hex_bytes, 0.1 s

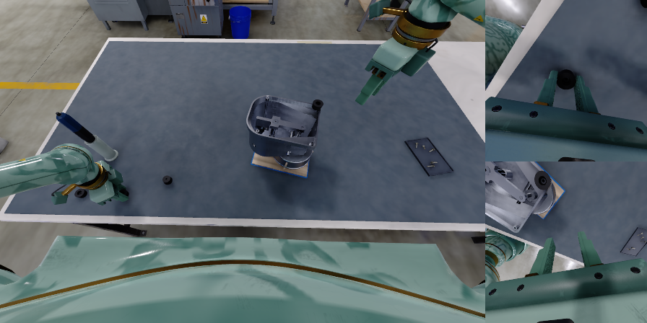R 290 303 336, 0 100 0, 78 0 63, 38. L -389 577 187, 0 100 -1, -48 1 88, 28. Base. Head 1 62. Camera 1354, 0 89 46, 100 0 0

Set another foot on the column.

800800800800800800A6F8067F57C0800800800FE3800800800800800
